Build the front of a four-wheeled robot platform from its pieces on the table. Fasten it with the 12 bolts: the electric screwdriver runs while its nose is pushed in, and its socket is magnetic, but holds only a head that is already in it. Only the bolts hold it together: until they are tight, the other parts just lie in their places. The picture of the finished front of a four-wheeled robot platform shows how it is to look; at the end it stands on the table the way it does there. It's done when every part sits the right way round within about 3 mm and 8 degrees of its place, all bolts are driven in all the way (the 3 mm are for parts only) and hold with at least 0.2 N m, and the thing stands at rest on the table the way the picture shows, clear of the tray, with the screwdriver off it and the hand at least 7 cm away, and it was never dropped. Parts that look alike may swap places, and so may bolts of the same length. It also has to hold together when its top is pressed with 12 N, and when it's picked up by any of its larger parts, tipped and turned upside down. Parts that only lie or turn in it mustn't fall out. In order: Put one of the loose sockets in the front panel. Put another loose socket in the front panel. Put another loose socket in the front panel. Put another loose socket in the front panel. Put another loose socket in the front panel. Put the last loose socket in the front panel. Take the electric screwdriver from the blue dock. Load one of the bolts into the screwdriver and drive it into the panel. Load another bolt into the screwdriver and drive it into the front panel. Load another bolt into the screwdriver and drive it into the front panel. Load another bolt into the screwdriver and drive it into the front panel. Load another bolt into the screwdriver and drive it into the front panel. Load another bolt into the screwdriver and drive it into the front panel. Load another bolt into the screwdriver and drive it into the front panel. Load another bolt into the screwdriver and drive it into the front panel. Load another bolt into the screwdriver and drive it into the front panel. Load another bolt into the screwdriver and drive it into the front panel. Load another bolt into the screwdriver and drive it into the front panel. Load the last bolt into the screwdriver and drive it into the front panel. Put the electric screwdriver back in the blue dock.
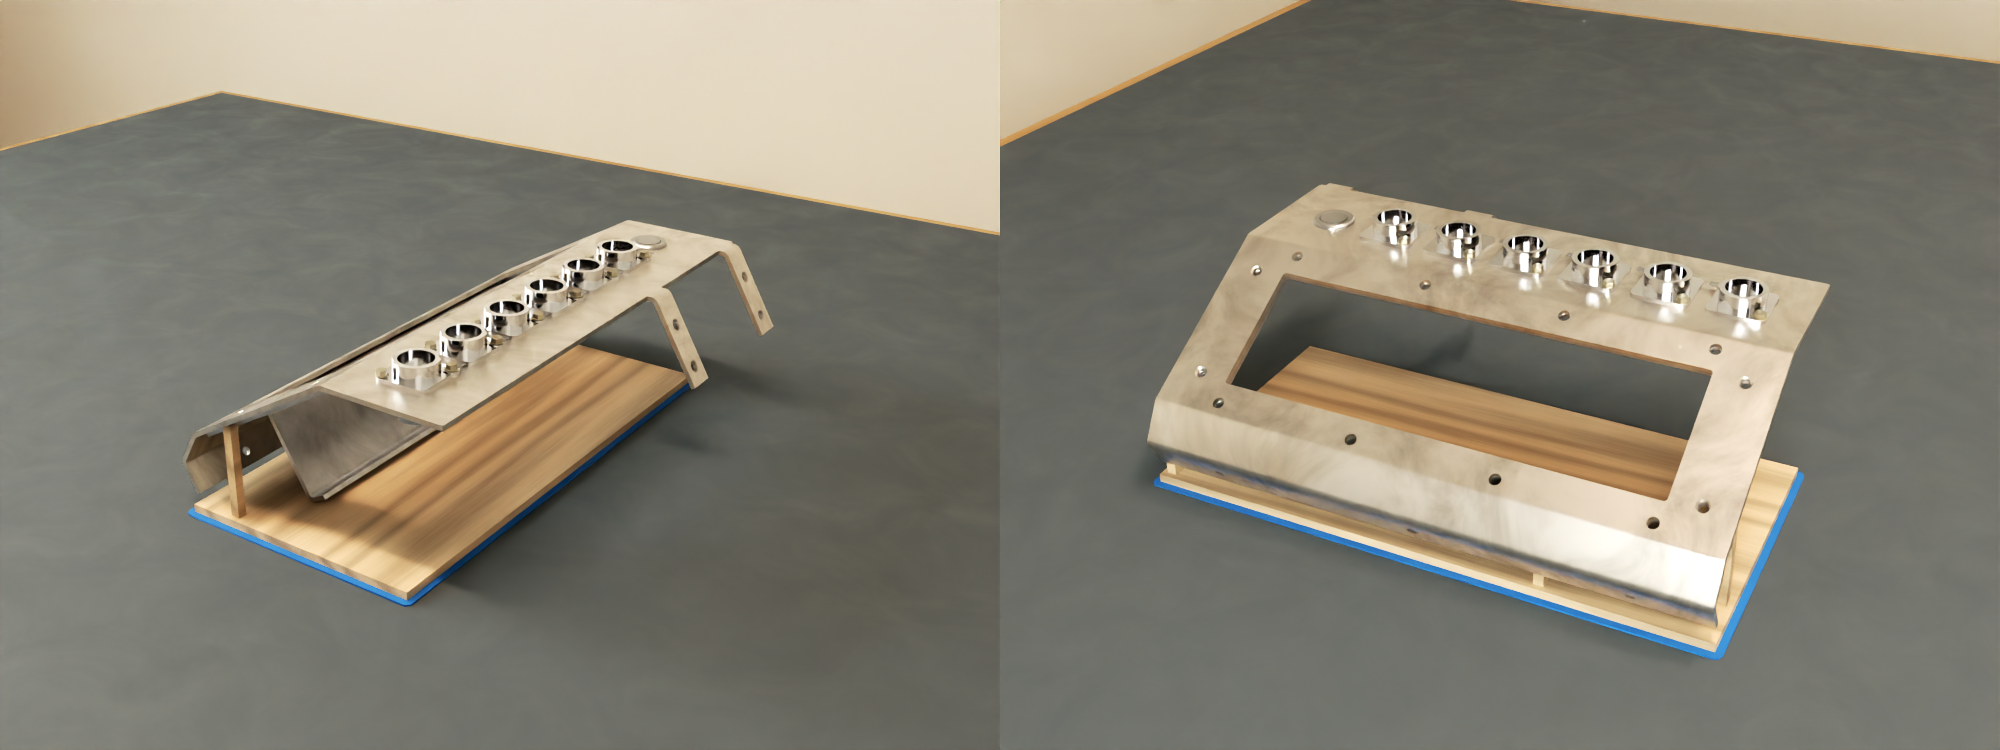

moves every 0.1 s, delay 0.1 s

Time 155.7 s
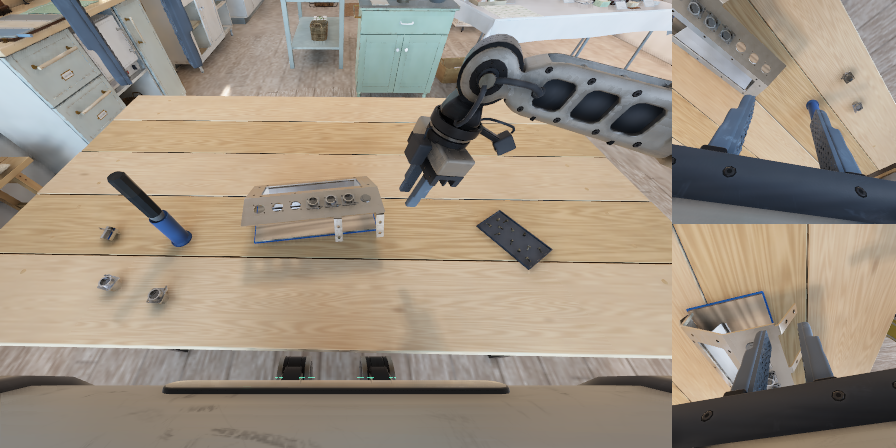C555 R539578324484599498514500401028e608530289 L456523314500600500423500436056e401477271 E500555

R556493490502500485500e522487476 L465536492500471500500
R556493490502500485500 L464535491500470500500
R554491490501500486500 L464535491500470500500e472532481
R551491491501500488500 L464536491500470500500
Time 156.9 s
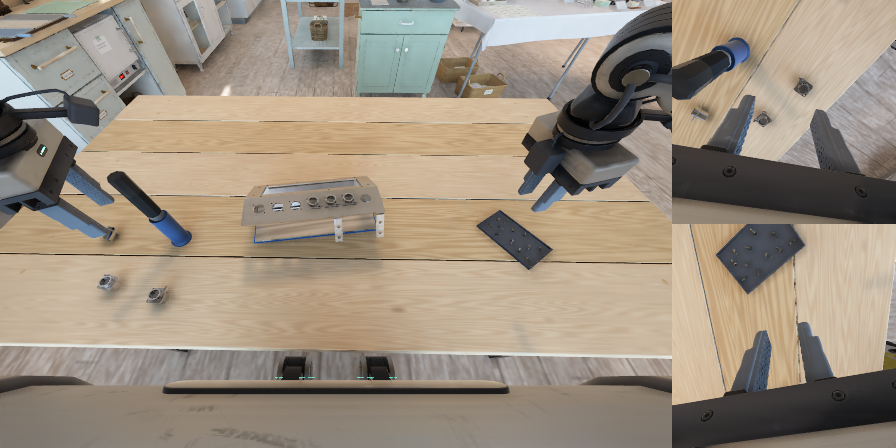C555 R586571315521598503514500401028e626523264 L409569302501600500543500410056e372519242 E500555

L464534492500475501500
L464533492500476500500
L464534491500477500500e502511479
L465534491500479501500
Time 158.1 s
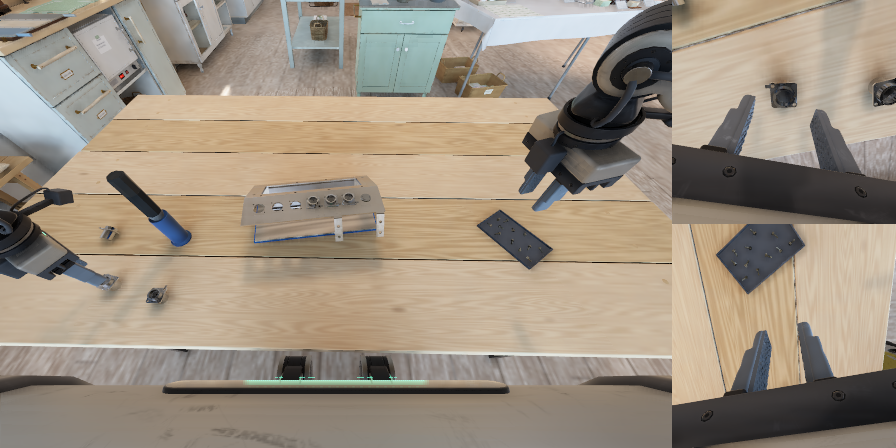C555 R586570315521598503514500401028e626523264 L379605295500600500588500453056e373528226 E500555

hold
hold
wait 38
L500505499500500500482
L500513499
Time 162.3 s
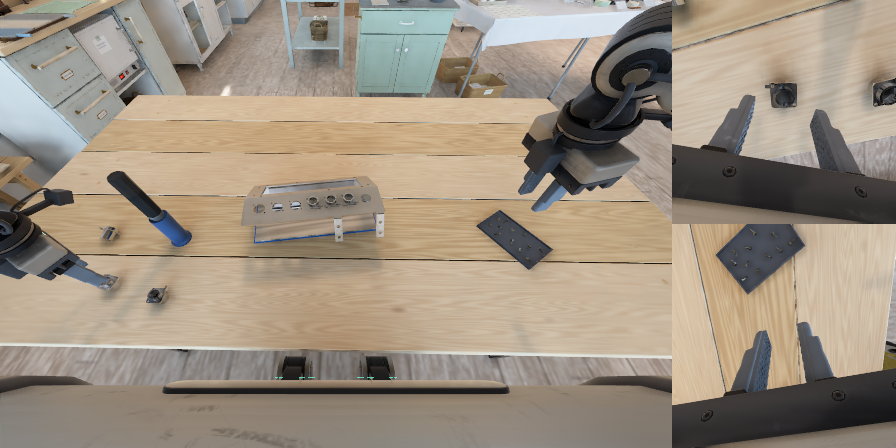C555 R586570315521598503514500401028e626523264 L379605295500600500588500453055e373528226 E500555

L500518499
L500517499
L500513499e499495507
L499512499
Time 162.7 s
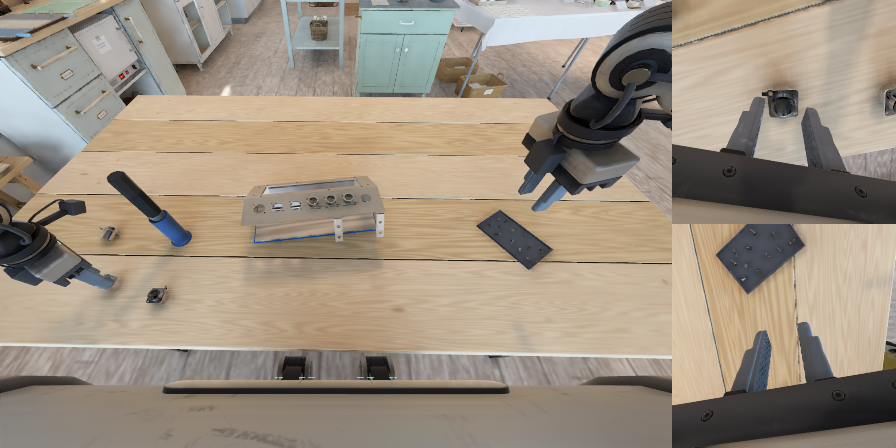C555 R586570315521598503514500401028e626523264 L378612294500600500588500453038e372527228 E500555

L500509500
hold
hold
hold
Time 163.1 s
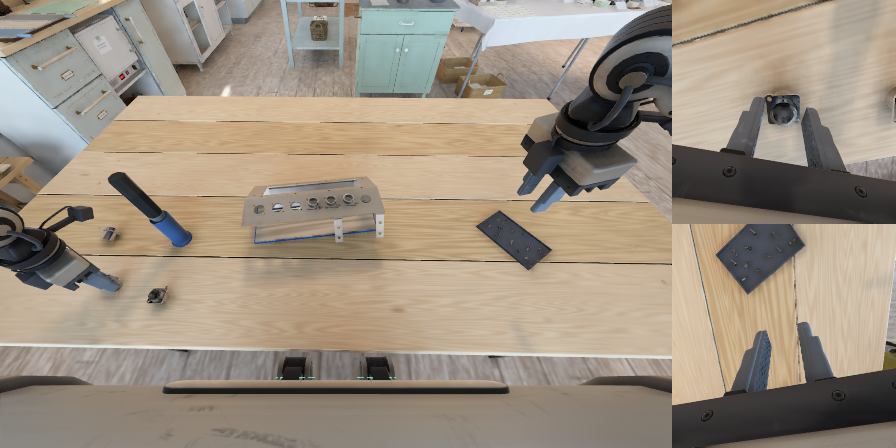C555 R586571315521598503514500401028e626523264 L378615294500600500588500453038e372527231 E500555

hold
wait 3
L500500500500500500462
hold
hold
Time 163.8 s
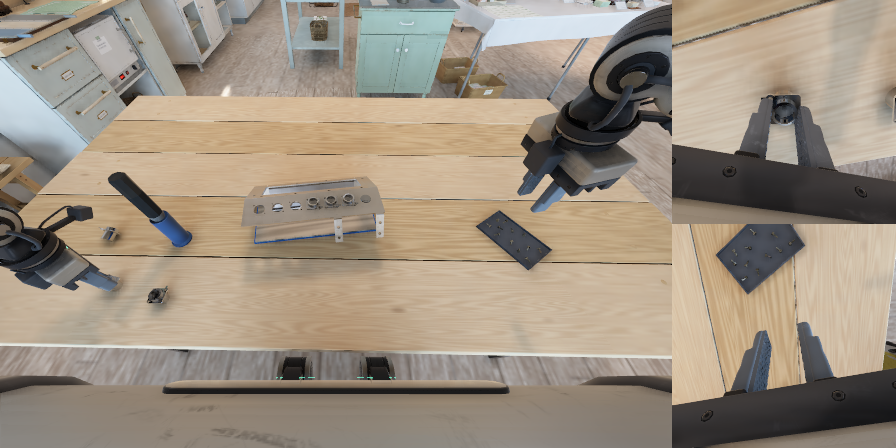C555 R586571315521598503514500401028e626523264 L378615294500600500588500453024e372527230 E500555

hold
L500498500
L500491500
L500483501
L500481501
L500484500
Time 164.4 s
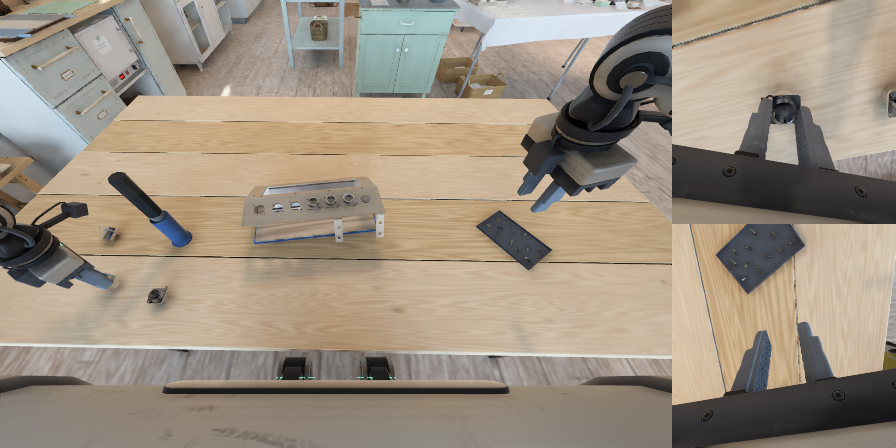C555 R586571315521598503514500401028e626523264 L378611294500600500588500453024e372527228 E500555

L500491500
hold
hold
L500499500
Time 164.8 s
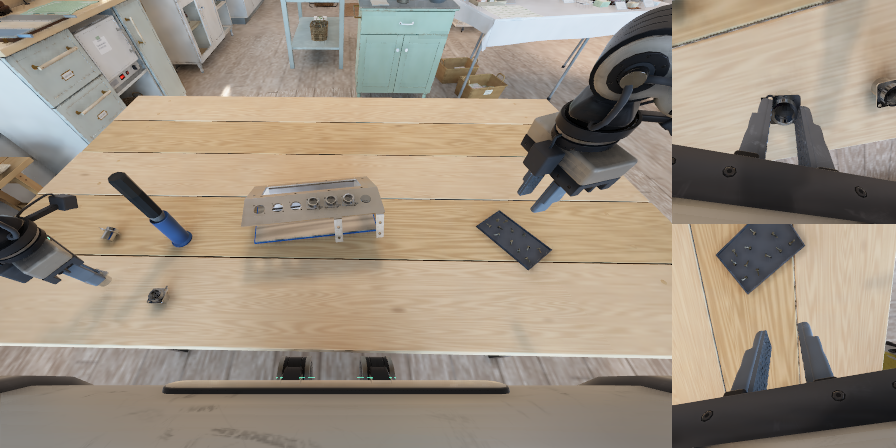C555 R586571315521598503514500401028e626523264 L378607294500600500588500453024e372527227 E500555

hold
hold
hold
hold
L500500500
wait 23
L500492500
L501482500
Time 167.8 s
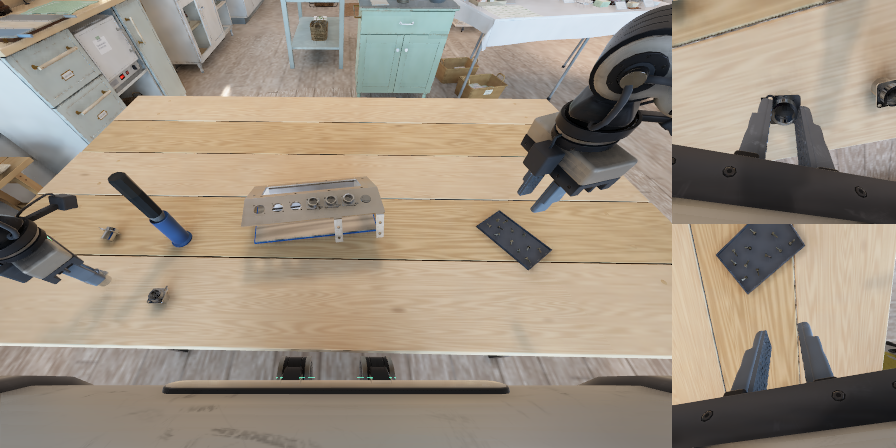C555 R586571315521598503514500401028e626523264 L378607294500600500588500453024e373527226 E500555

L504473501500506499500
L507467503500513499500
L510463505500520499500
L512460506500526498500
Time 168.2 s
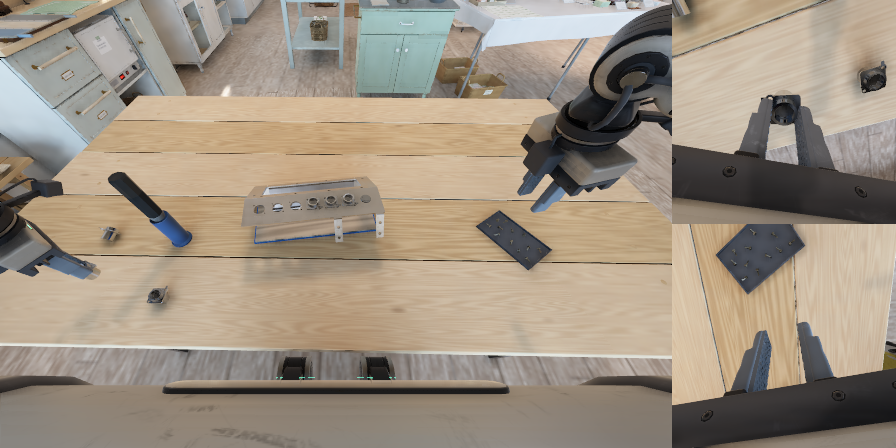C555 R586571315521598503514500401028e626523264 L380597295501600500584499445024e373527224 E500555

L515463507500529498500
L518469508500531498500
L522478510500531498500
L525485511501531498500
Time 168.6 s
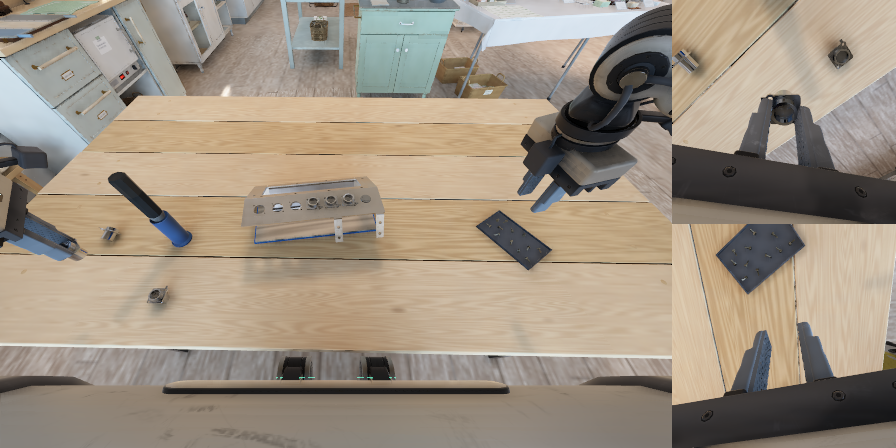C555 R586571315521598503514500401028e626523264 L386581298504600500554498416024e372526226 E500555

L529492512501532498500
L531497512501531498500
L532499514501531498500
L532500515502531497500
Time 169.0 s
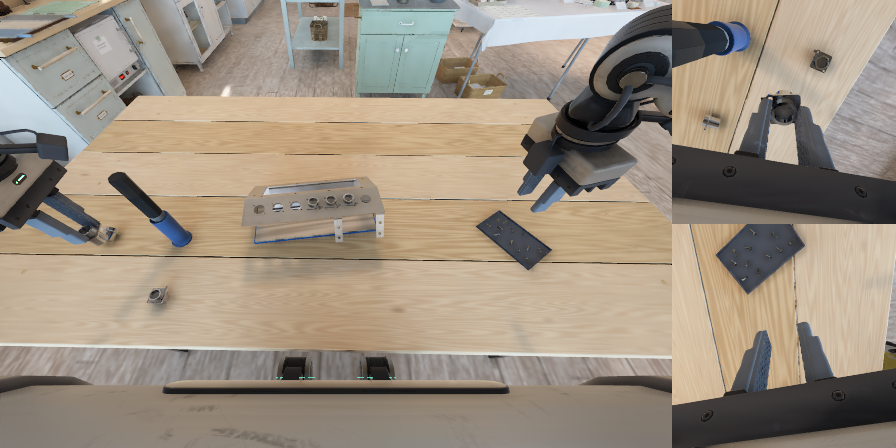C555 R586571315521598503514500401028e626523264 L398577303506600499510498401024e372524235 E500555

L532499514502531497500
L532499514502531497500
L532499514503531498500
L532500513503531498500
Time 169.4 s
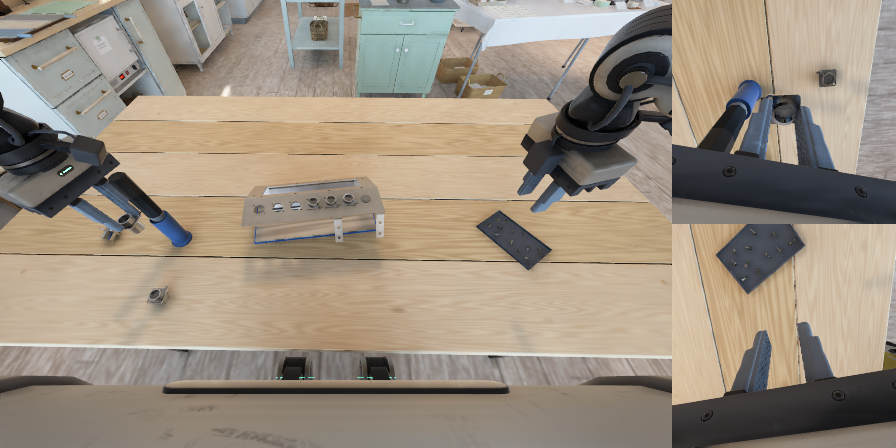C555 R586571315521598503514500401028e626523264 L414577310509600498458502409024e373521249 E500555

L533500514503531497500
L533500515503531497500e510493530
L534500516503531497500
L536499515504531497500
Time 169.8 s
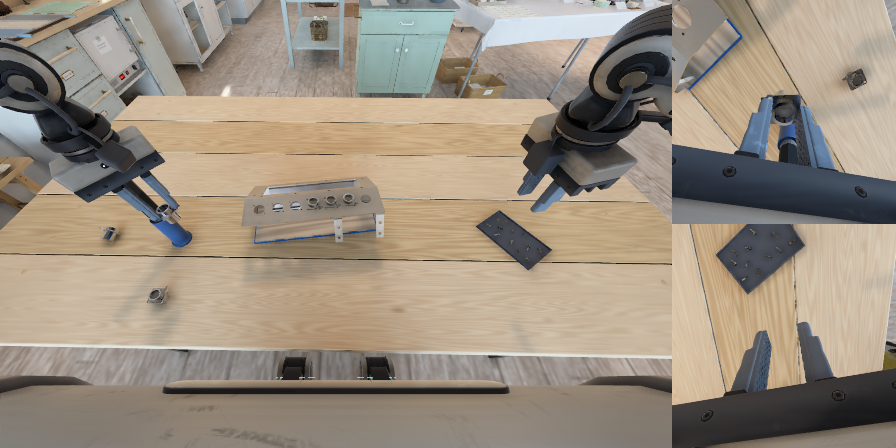C555 R586571315521598503514500401028e626523264 L426577315511599498426507433024e376520259 E500555

L538500515504531497500
L539499516504531498500
L539500516504529498500e521495533
L538500517504527497500
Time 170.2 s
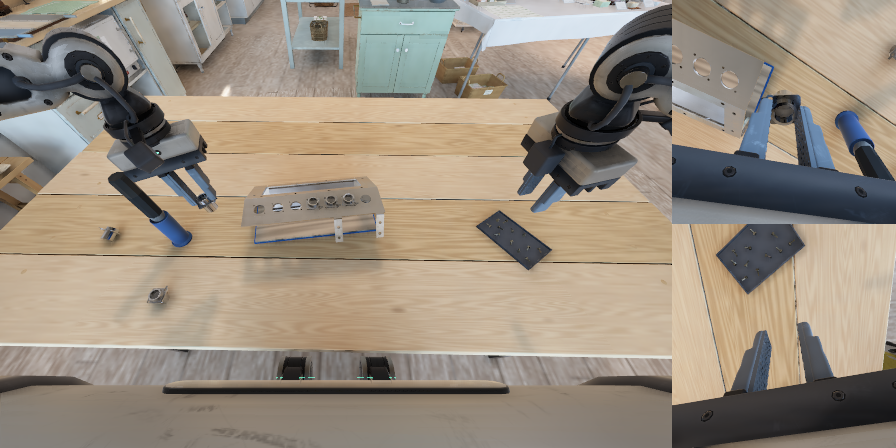C555 R586571315521598503514500401028e626523264 L444577323514599497403513480024e385517277 E500555

L533504515504523497500
L526512512503519498500
L516517508502511499500
L508518504501504499500
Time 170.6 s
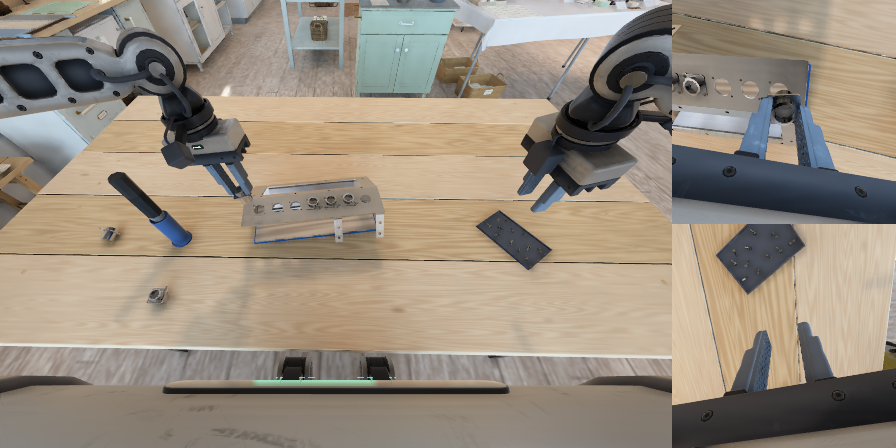C555 R586571315521598503514500401028e626523264 L456580328516599497402516510024e392518285 E500555

L503513501
hold
hold
hold
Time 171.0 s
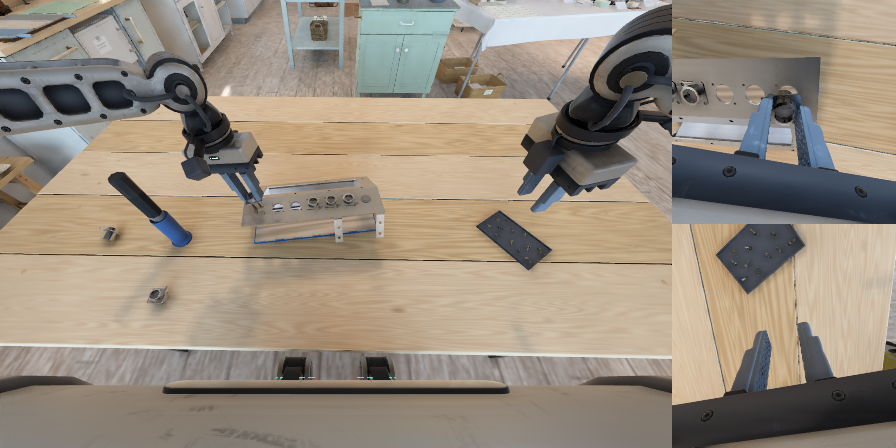C555 R586571315521598503514500401028e626523264 L459585329517599497402517513024e393521286 E500555

hold
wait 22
L500502501
L500505501
L500506500
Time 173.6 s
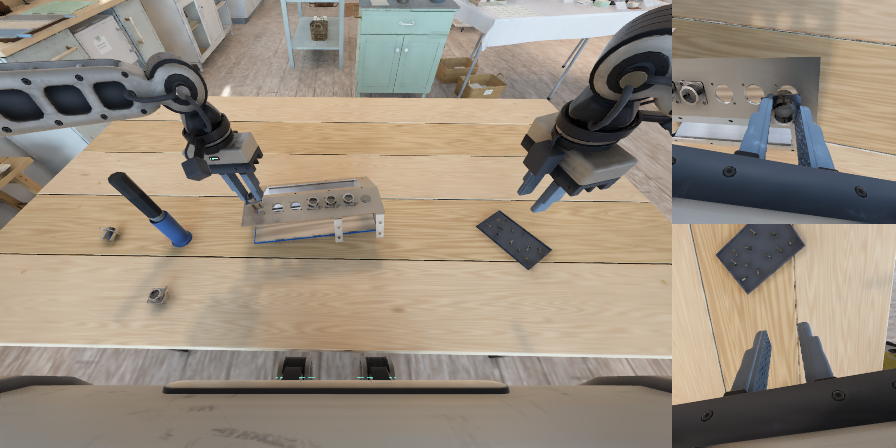C555 R586571315521598503514500401028e626523264 L458586329517599497402517513024e393521287 E500555

L500506500
L500505500
L499505500
hold
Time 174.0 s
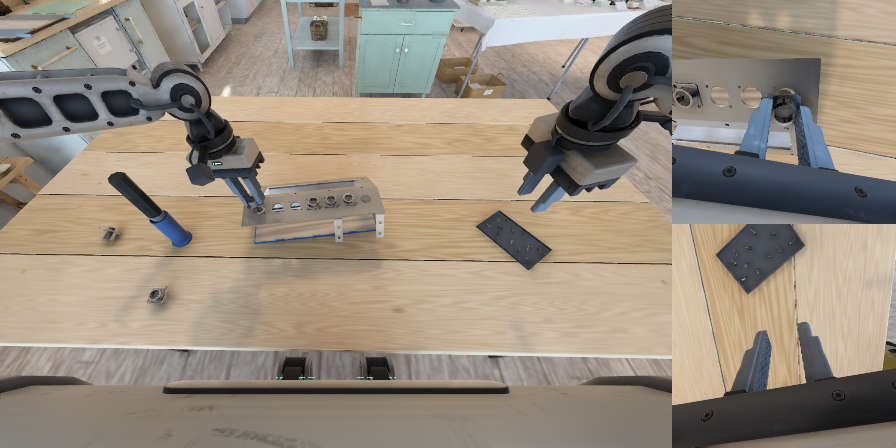C555 R586571315521598503514500401028e626523264 L458588329517599497402517513024e393522287 E500555

L498502500
L498501500500500501500
L498501500501500503500
L499501500501500505500
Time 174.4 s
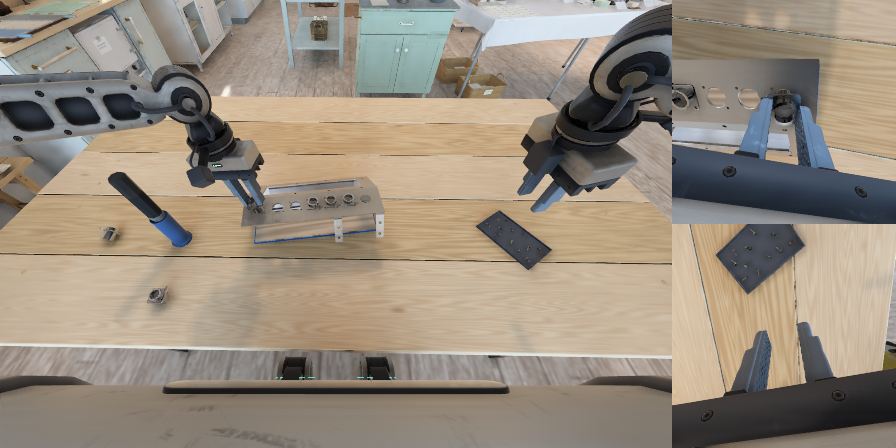C555 R586571315521598503514500401028e626523264 L458589329516599497402517513024e393522287 E500555

L499503500501500507500e508494507
L500504500501500508500
L500504500501500508500
L500504500501500507500
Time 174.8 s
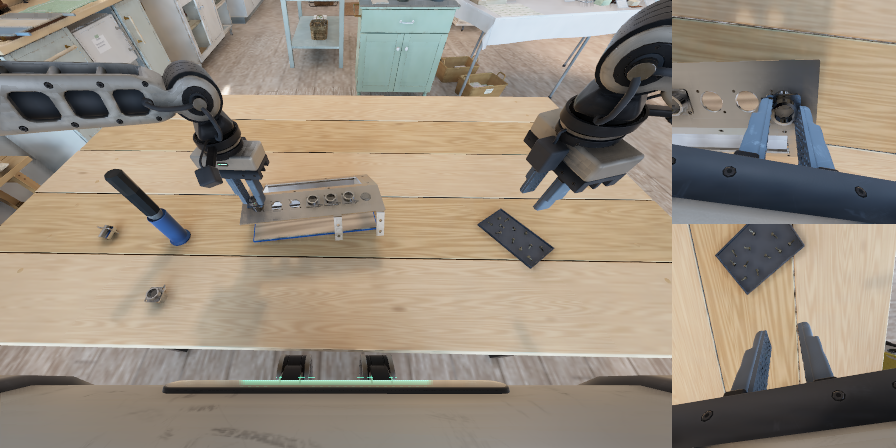C555 R586569315521598503514500401028e626522264 L459588329506600499401506514024e397519290 E500555

L500505500501500506500
L500505499500500505500
L500506500
L499506500
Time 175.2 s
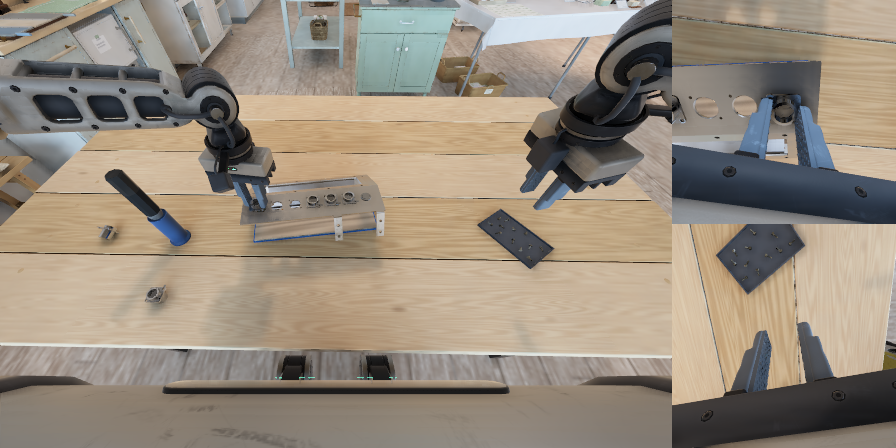C555 R586569315521598503514500401028e626522264 L459590329499600500401500514024e399518292 E500555

L499505500
L499504500
hold
hold
hold
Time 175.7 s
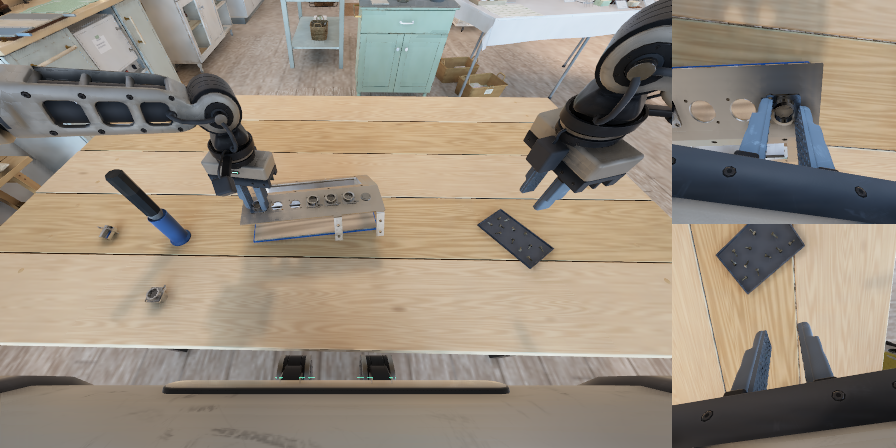C555 R586569315521598503514500401028e626522264 L459592329499600499401499514024e400519293 E500555

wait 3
L499501500
L499500500500500500514
L499500500500500500504
hold
hold
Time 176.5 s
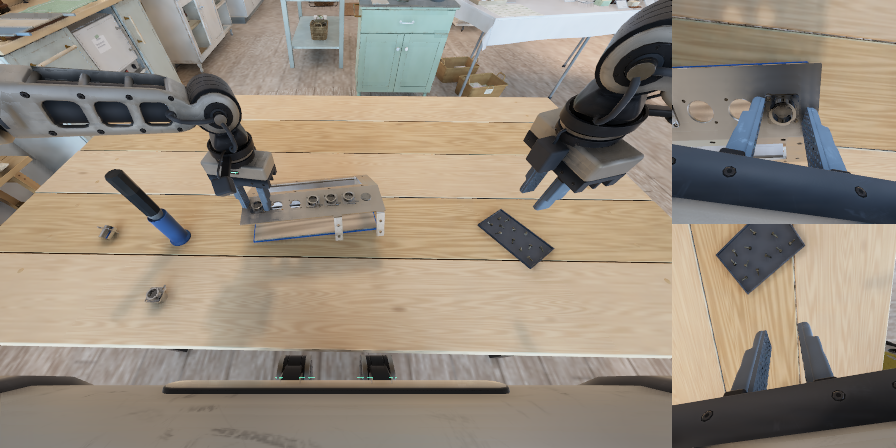C555 R586569315521598503514500401028e626522264 L459592329499600499401499514028e400519292 E500555

hold
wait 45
L499495499
L498487498
L492485493500497500528
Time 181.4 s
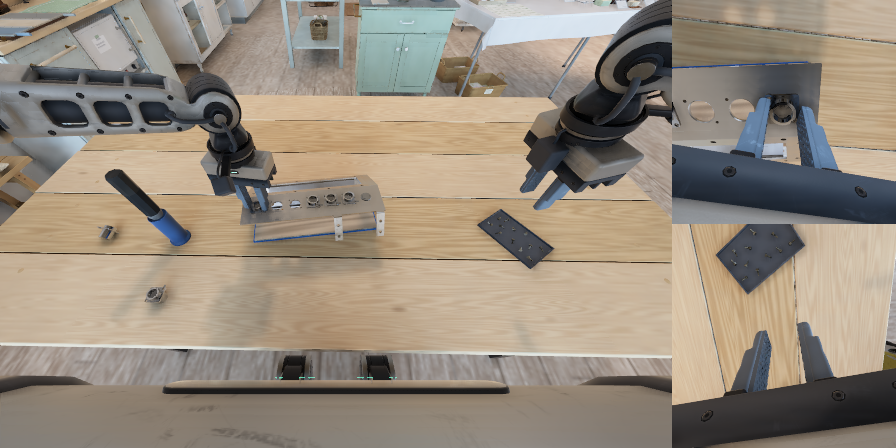C555 R586569315521598503514500401028e626522264 L459591329499600499401499514028e400519292 E500555

L482493485500493500500
L472501477500488500500
L465507471500483500500
L462509469500480500500
